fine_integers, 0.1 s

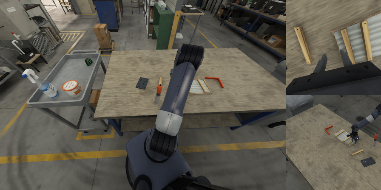R 454 -399 72, -1 0 -100, -44 -90 0, 45. Base. Camera 8 121 688, 55 -25 -80, -42 -91 0
45363,-39908,7245,30587,-7017,-77,4521,0,0,0

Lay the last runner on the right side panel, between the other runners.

49016,-36218,7577,30410,-8103,-64,4921,6,10,0
